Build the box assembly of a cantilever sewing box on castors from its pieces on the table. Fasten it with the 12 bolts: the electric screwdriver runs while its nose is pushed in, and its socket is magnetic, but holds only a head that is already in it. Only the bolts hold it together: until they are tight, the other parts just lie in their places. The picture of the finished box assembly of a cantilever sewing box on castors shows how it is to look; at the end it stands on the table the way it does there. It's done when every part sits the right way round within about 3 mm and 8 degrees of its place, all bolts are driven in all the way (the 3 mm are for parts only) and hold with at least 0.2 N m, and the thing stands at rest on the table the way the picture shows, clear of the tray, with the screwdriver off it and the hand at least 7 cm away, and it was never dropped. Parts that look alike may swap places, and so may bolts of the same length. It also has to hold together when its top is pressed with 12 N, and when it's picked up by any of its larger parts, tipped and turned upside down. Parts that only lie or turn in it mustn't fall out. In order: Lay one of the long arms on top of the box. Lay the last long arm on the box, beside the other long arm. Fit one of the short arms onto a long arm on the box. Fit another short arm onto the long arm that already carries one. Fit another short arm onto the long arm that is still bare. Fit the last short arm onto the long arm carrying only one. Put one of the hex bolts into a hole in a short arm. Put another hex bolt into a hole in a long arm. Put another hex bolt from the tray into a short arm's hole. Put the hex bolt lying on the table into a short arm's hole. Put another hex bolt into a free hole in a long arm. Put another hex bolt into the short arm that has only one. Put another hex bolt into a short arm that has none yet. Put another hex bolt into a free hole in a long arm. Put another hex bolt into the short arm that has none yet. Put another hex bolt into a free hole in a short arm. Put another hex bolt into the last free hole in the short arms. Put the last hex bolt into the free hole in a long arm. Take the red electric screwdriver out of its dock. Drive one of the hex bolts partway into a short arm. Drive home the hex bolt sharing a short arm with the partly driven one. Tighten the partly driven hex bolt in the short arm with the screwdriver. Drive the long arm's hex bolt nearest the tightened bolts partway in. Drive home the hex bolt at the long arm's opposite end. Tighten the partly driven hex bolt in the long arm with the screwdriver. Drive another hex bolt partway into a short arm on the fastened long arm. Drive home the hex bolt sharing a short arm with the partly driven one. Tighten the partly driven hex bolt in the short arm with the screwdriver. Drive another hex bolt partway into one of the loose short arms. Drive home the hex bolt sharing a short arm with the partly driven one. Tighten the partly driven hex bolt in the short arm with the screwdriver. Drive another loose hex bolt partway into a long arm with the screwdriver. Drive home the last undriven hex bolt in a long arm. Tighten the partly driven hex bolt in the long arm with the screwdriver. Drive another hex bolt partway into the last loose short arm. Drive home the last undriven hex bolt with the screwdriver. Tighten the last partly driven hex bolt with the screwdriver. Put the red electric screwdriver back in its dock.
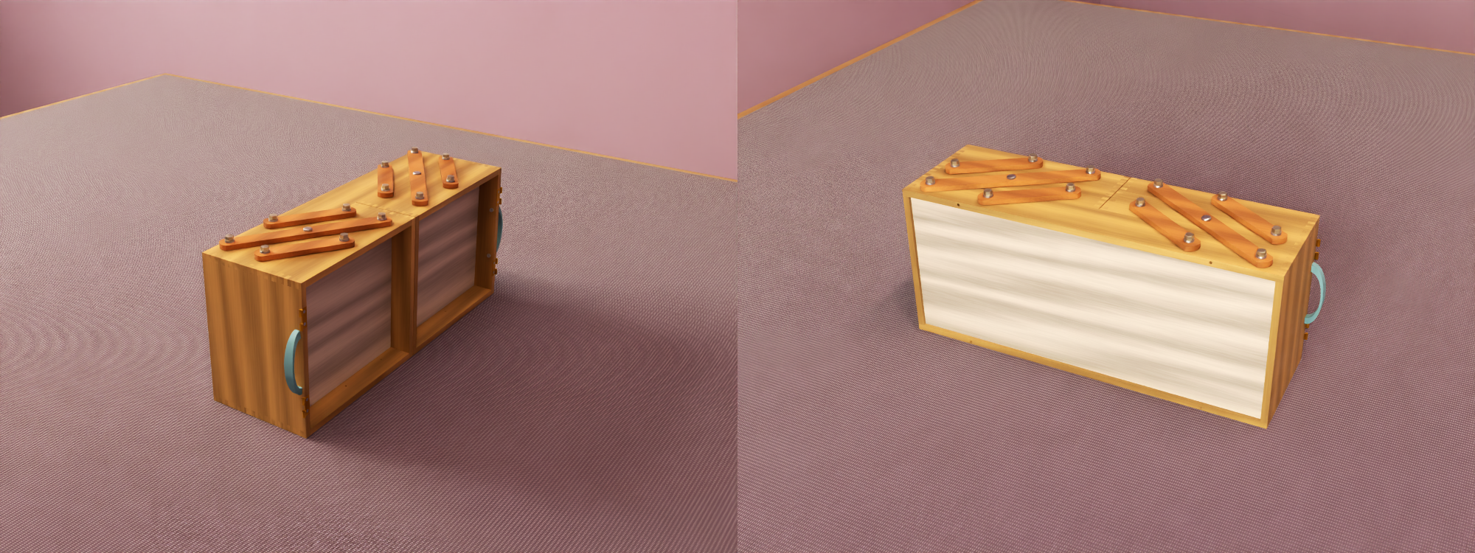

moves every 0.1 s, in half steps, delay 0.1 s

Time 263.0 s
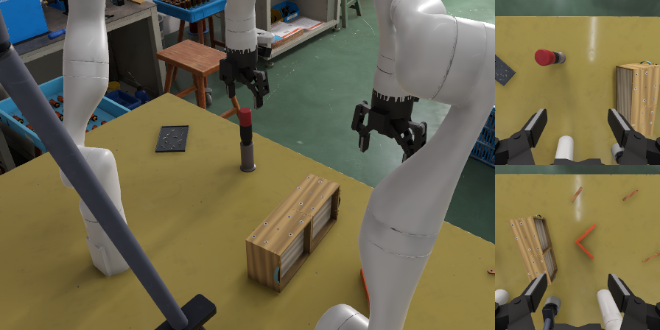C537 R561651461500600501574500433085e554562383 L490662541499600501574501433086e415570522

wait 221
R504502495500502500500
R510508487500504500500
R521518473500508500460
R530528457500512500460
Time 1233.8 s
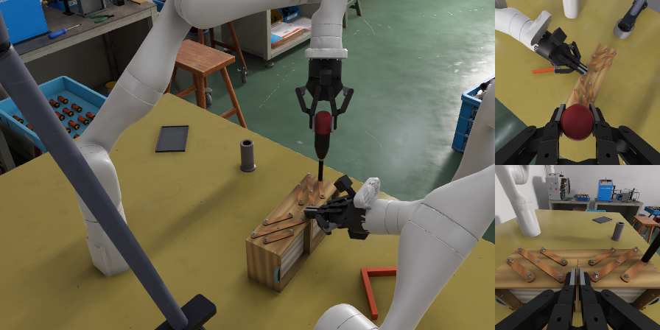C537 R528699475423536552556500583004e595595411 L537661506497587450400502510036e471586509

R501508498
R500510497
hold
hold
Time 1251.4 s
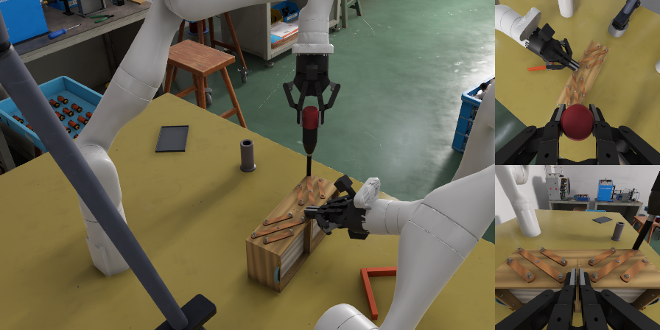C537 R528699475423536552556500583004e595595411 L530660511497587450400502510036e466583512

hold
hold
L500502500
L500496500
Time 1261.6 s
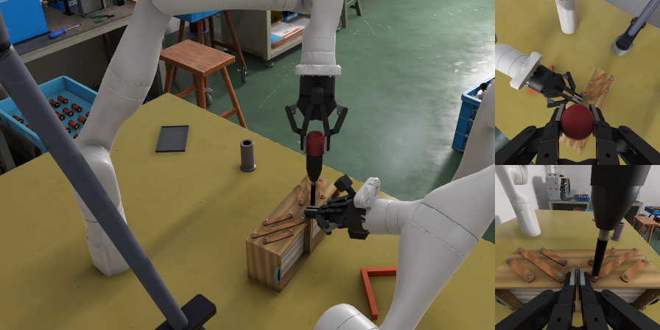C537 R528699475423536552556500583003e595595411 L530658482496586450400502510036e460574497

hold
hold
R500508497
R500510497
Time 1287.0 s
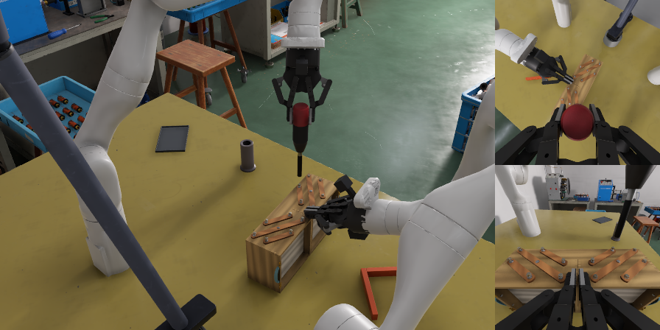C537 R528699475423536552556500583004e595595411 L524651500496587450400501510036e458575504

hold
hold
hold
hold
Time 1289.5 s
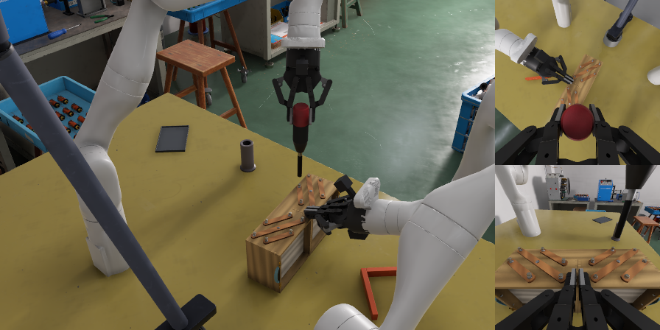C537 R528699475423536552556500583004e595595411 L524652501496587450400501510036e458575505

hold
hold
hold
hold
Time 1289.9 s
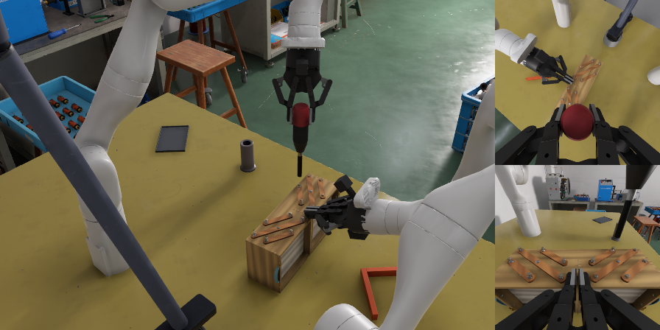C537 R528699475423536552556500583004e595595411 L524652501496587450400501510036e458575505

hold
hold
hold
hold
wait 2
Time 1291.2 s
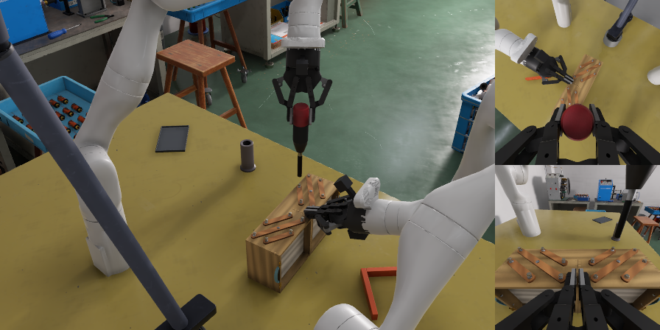C537 R528699475423536552556500583004e595595411 L524652501496587450400501510036e458575505

R500510497 L500504500
R501508498 L500510500
L500512500
L499512502
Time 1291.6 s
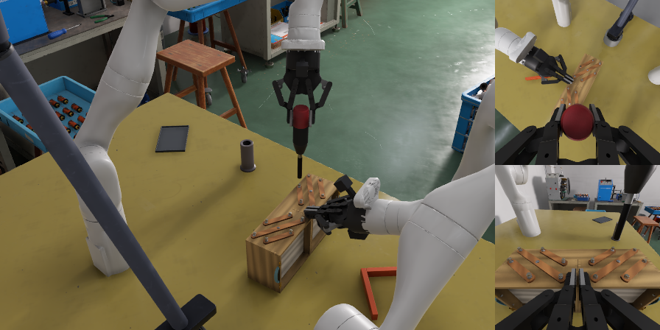C537 R528699475423536552556500583004e594595411 L524653500496587450400501510036e458575505

R501510498 L499512502
L499512502
L500512500
L500512500
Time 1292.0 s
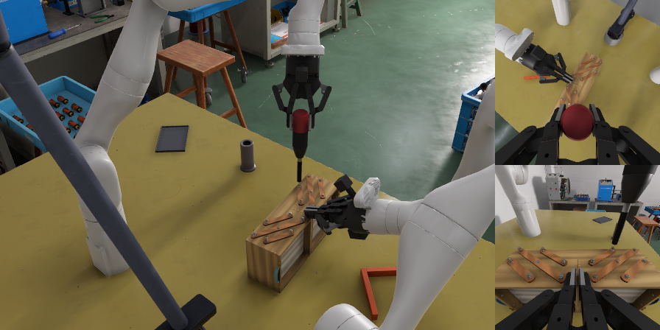C537 R528699475423536552556500583004e594595411 L524656501496587450400501510036e458576505

L500512500
L500512500
L500508500
R500510497
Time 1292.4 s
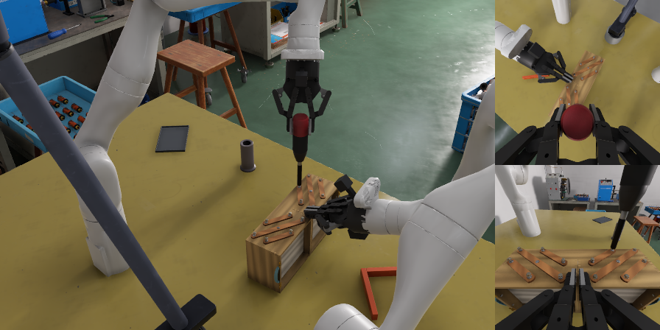C537 R528699475423536552556500583004e595595411 L524659501496587450400501510036e458576505

R501508498
hold
R501508498
hold
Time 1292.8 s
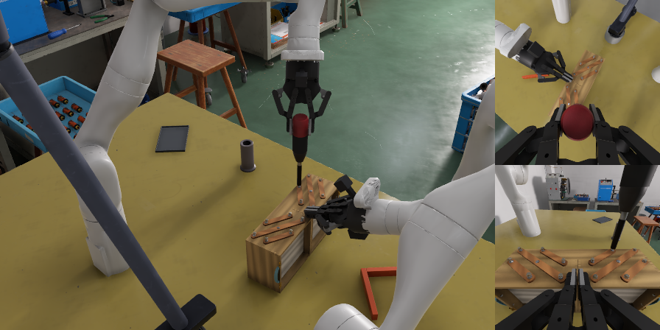C537 R528699475423536552556500583004e594595411 L524659501496587450400501510036e458576505

hold
R500510497
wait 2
R500508497
hold
R500506497
R500508497 L500504500
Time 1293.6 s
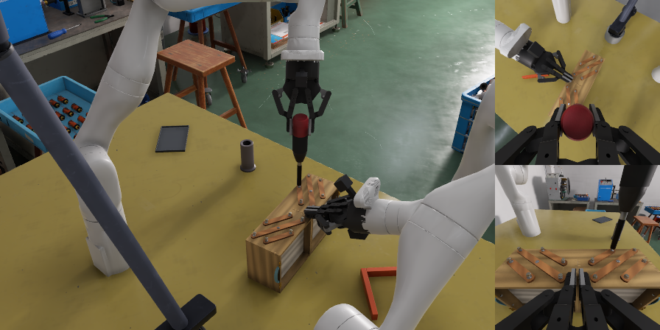C537 R528699475423536552556500583003e594595411 L524659501496587450400501510036e458576505

L500508500
L500512500
hold
R500510497 L500508500
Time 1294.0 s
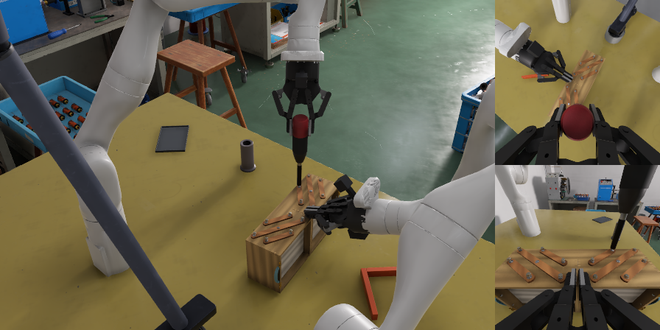C537 R528699475423536552556500583004e594595411 L524659501496587450400501510036e459576505

L500508500
hold
hold
hold
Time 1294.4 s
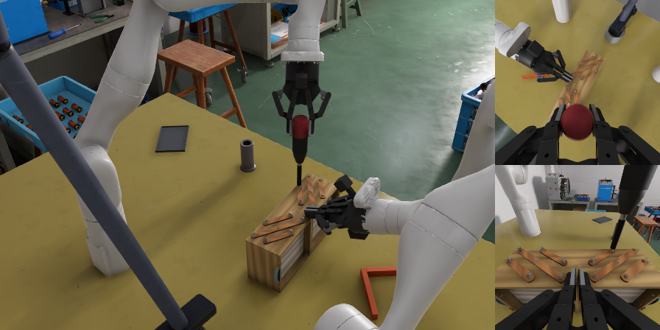C537 R528699475423536552556500583004e594595411 L524659501496587450400501510036e459576505

hold
hold
hold
R500506497
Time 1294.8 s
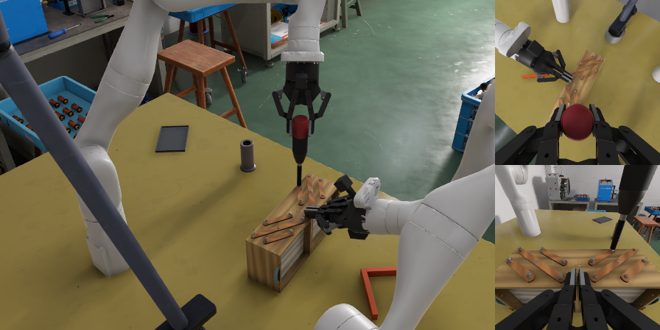C537 R528699475423536552556500583004e595595411 L524660501496587450400501510036e459576505

R500508497 L500508500
hold
R500510497
L499508502
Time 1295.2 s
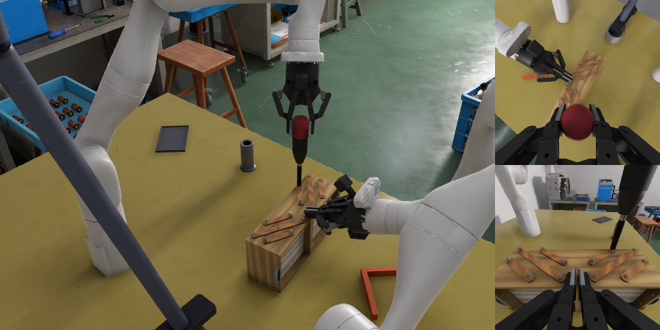C537 R528699475423536552556500583004e594595411 L524660501496587450400501510036e459576505

hold
hold
hold
L500506500500500500500
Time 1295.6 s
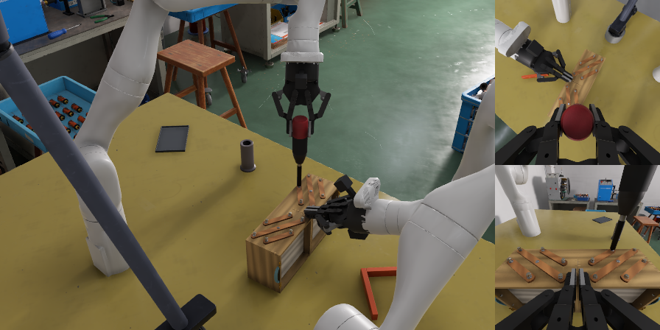C537 R528699475423536552556500583004e594595411 L524660501496587450400502510036e459576505

hold
hold
hold
hold
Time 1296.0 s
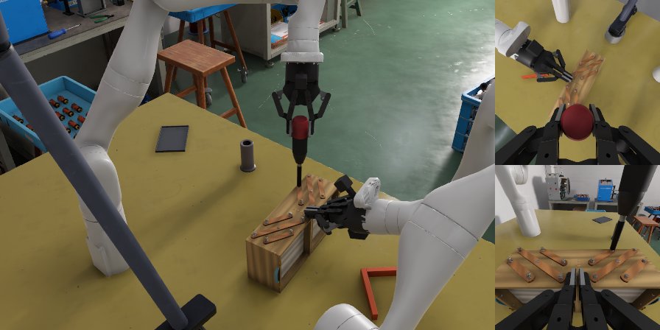C537 R528699475423536552556500583004e595595411 L524660501496587450400501510036e459576505

R500506497 L500502500
R500510497 L499498502
L499496502
hold
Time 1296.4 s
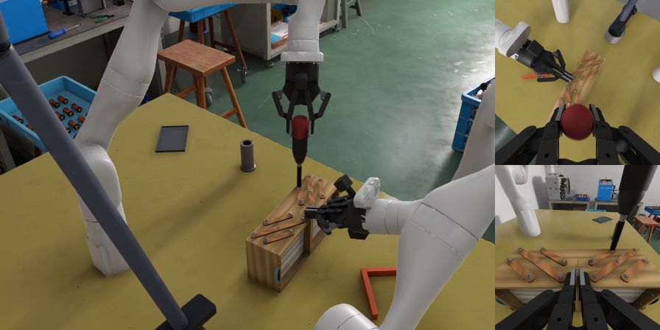C537 R528699475423536552556500583004e594595411 L524660501496587450400502510036e458576505

hold
hold
hold
hold
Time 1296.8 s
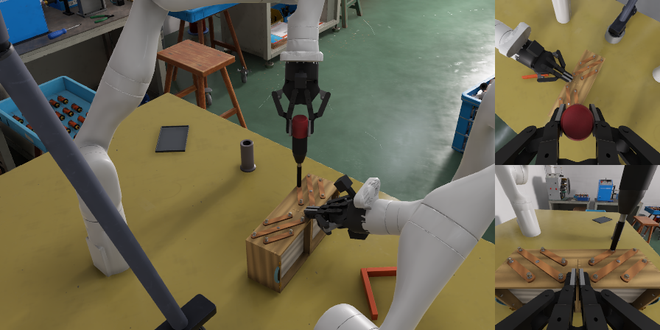C537 R528699475423536552556500583004e595595411 L523660501497586450400502510036e458576505

hold
hold
L500496500
L500492500
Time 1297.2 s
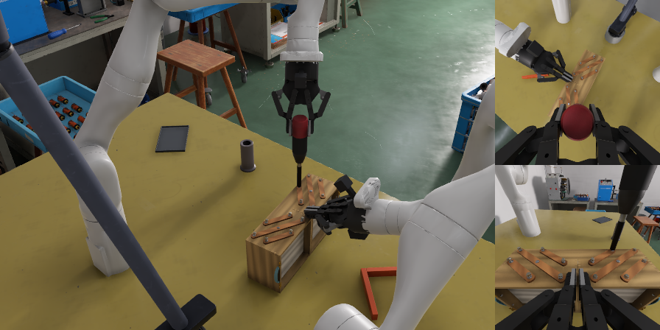C537 R528699475423536552556500583004e595595411 L523660501497586450400502510036e458576505

R500506497 L501486498
R500510497 L501476498
R500508497 L502472494
R500510497 L501472488
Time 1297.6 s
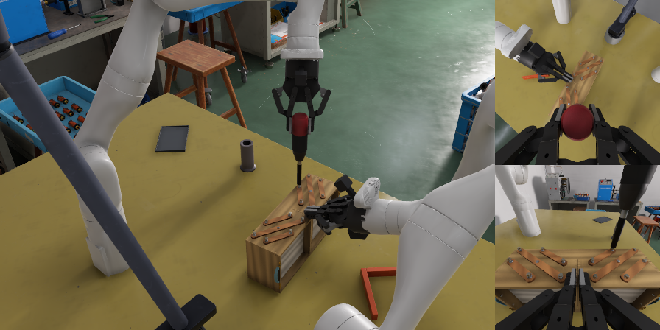C537 R528699475423536552556500583004e594595411 L524657501496587450400502510036e458575505

L499474474
L500478460
L499484449
L498488446
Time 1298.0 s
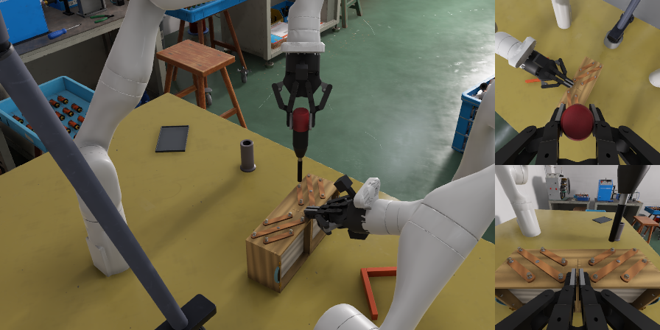C537 R528699475423536552556500583004e594595411 L524652496497587450400502510036e457574502

L498492456
L500496470
L499498484
hold
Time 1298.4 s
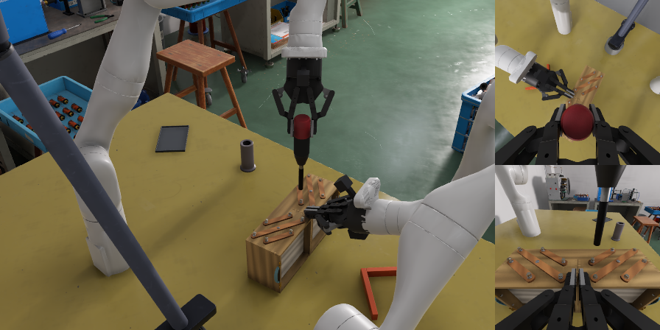C537 R528699475423536552556500583004e595595411 L523651487496587450400501510036e454571498

hold
L500498500
hold
hold
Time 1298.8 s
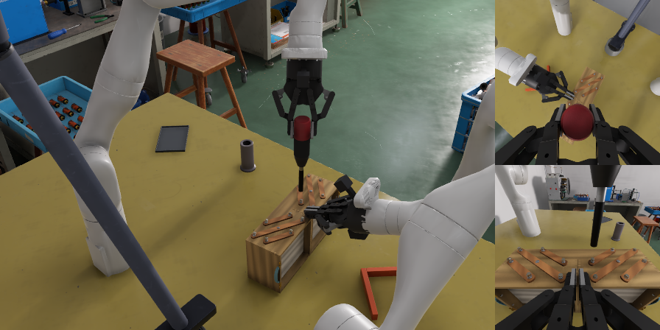C537 R528699475423536552556500583003e595595411 L523651486496587450400502510036e454571497

hold
hold
hold
hold
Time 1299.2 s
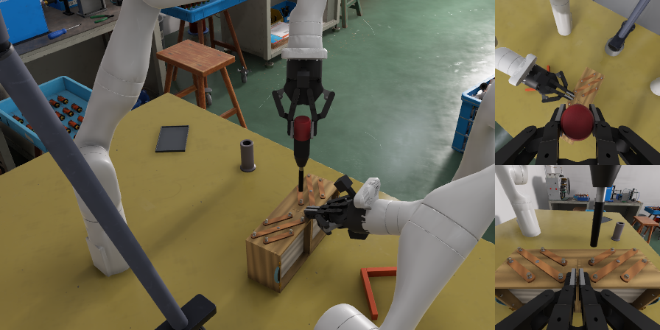C537 R528699475423536552556500583003e595595411 L523651486496587450400501510036e454571497

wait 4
R500508497
R500510497
R501508498
R498510499
hold
hold
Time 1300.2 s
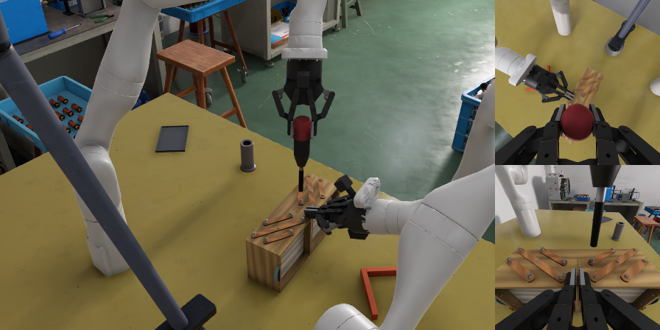C537 R528699475423536552556500583004e594595411 L523651486496587450400501510036e454571497

hold
hold
hold
hold
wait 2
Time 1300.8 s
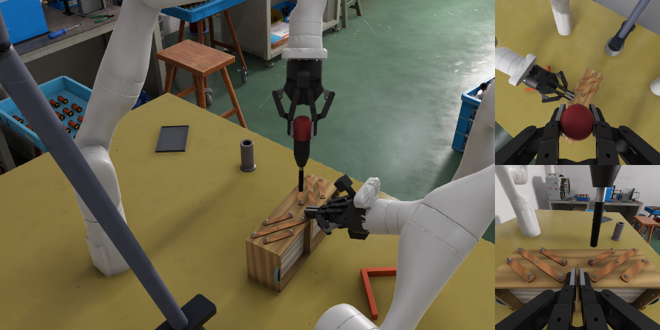C537 R528699475423536552556500583004e594595411 L523651486496587450400501510036e454571497

R500510497
hold
hold
hold
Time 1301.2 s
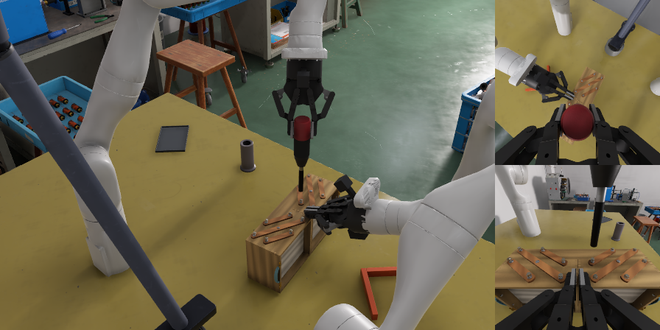C537 R528699475423536552556500583004e594595411 L523651486496587450400501510036e454571497

hold
hold
R500508497
hold
hold
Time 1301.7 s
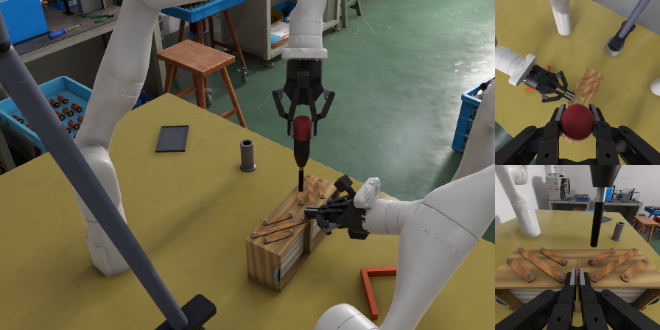C537 R528699475423536552556500583004e594595411 L523651486496587450400501510036e454571497

hold
hold
hold
R500510497
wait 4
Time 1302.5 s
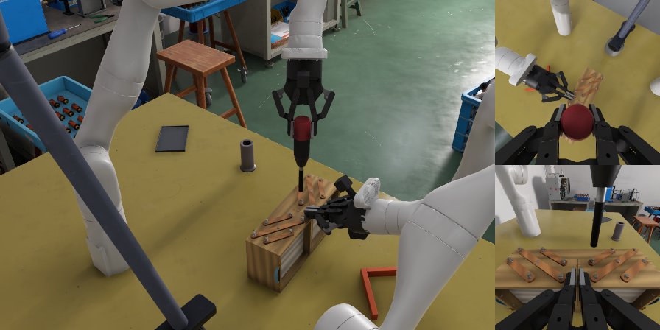C537 R528699475423536552556500583004e594595411 L523651486496587450400501510036e454571497

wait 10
R501508498
R500510497
hold
L502498501500504500500
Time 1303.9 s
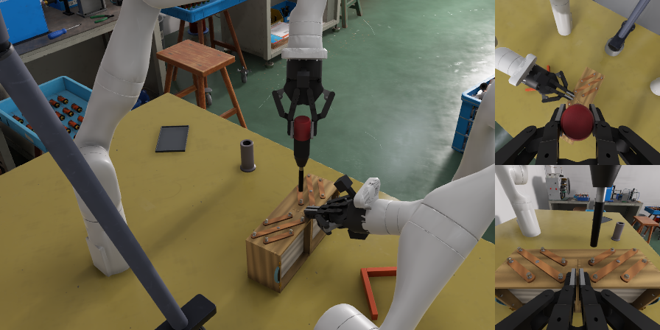C537 R528699475423536552556500583004e594595411 L523651486496587450400501510036e454571497

L502498501500508500500
L502498501500514500500
L502498501500520500500
L502498501500522500500
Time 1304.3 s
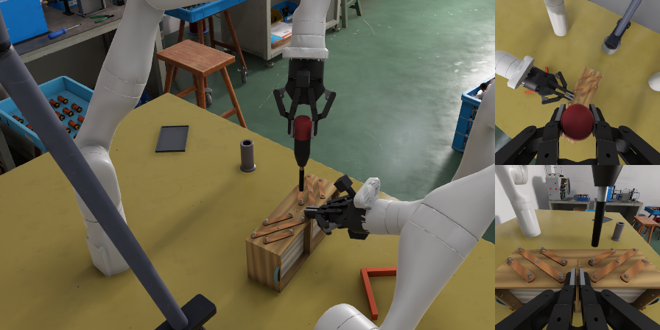C537 R528699475423536552556500583004e595595411 L524651486493587451401502517036e456572498

L502498501500520500500
L502498501500514500500
L502498501500508500500
hold
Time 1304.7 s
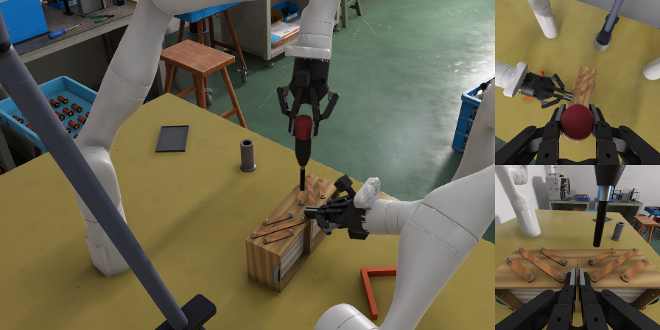C537 R528699475423536552556500583004e594595411 L524650486487587452404502529036e460575499

hold
R501508498
R500510497 L500498500
R500508497
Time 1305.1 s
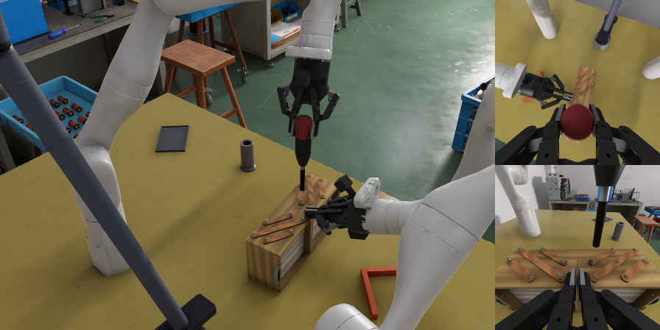C537 R528699475423536552556500583003e595595411 L524651486486587452405502530036e461575499

R500510497
hold
hold
hold
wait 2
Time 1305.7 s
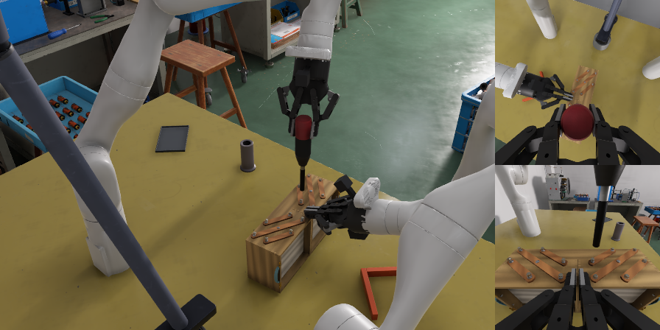C537 R528699475423536552556500583004e594595411 L524651486487587452405502530036e461575499

hold
R501508498
R500510497
R501508498
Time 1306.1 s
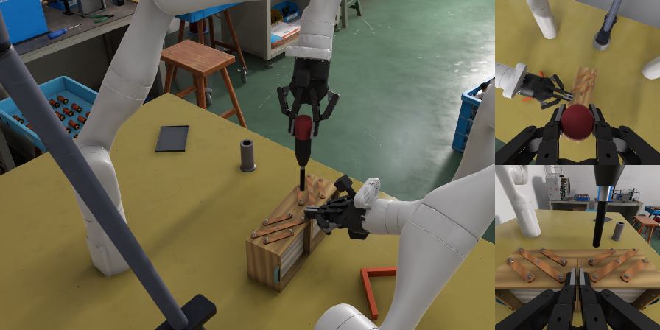C537 R528699475423536552556500583004e594595411 L524651486487587452405502530036e461575499

R500510497
hold
hold
hold
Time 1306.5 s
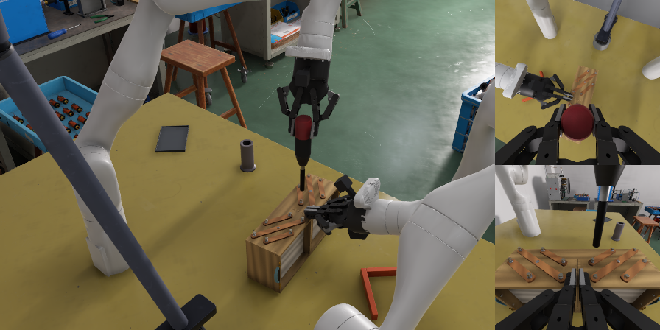C537 R528699475423536552556500583004e594595411 L524651486487587452405502530036e461575499

hold
hold
hold
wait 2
R501508498
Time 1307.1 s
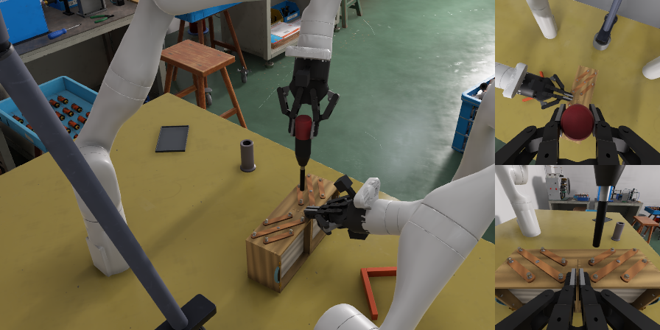C537 R528699475423536552556500583003e595595411 L524651486487587452405502530036e461575499

hold
hold
hold
hold
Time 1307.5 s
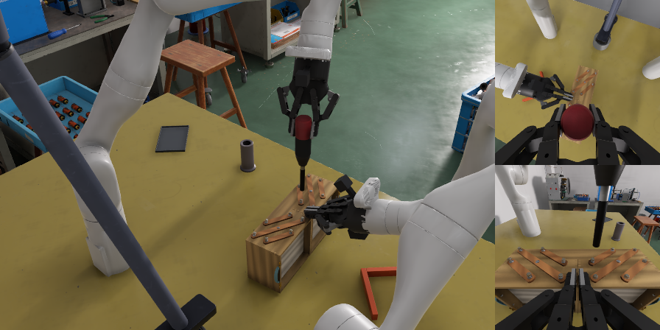C537 R528699475423536552556500583004e594595411 L524651486487587452405502530036e461575499

hold
R500510497
R500508497
R500510497
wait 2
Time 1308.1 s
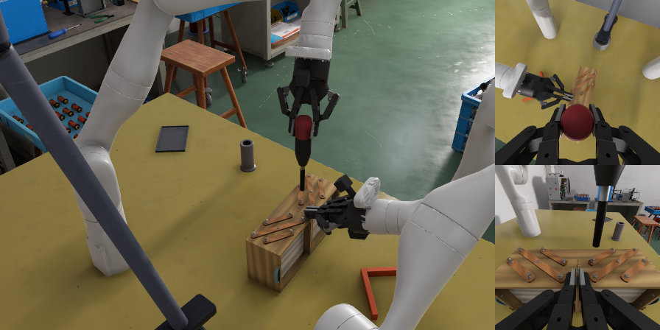C537 R528699475423536552556500583004e594595411 L524651486487587452405502530036e461575499

hold
R501508498
R500510497
hold
hold
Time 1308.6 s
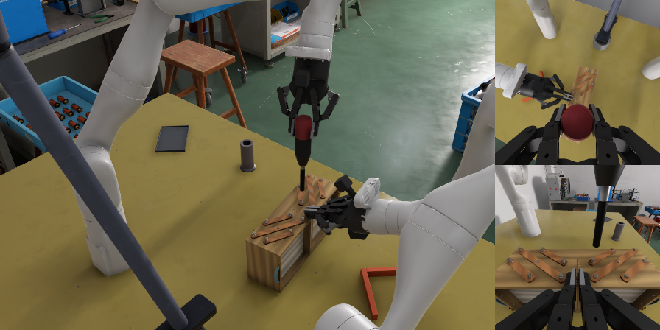C537 R528699475423536552556500583004e594595411 L524651486487587452405502530036e461575499

hold
hold
R500508497
R500510497
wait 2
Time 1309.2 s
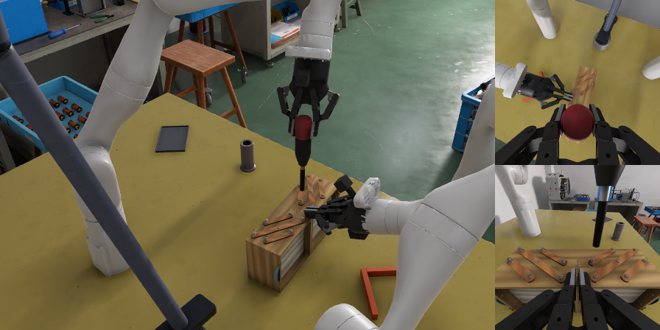C537 R528699475423536552556500583004e594595411 L524651486487587452405502530036e461575499

hold
hold
hold
hold
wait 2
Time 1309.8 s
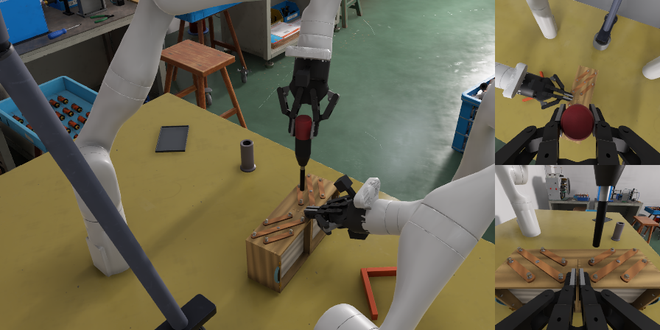C537 R528699475423536552556500583003e595595411 L524651486487587452405502530036e461575499

hold
L500502500
L500506500
L500512500
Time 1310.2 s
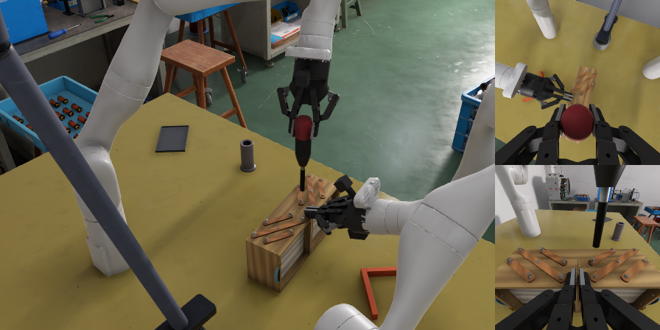C537 R528699475423536552556500583003e595595411 L524651486487587452405502530036e461575499

L498514499
R501508498 L497514500
R500510497 L500510500
R501508498 L499510502
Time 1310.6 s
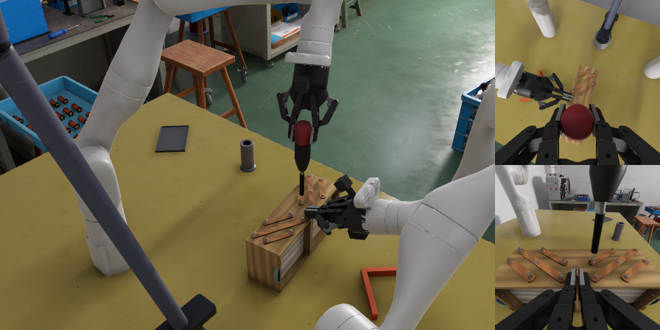C537 R528699475423536552556500583004e595595411 L524654486486587452405502530036e461575499

L500512500
L500514500
R500510497 L500512500500502500500
L500510500
